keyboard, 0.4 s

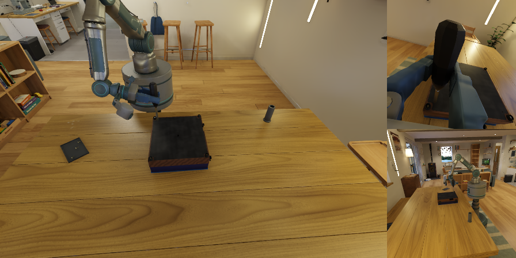R -166 475 742, 96 29 7, 6 3 -100, 31. Base. Camera 1467, 1 67 75, 100 -2 0

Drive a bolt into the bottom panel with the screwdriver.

> f5 x31
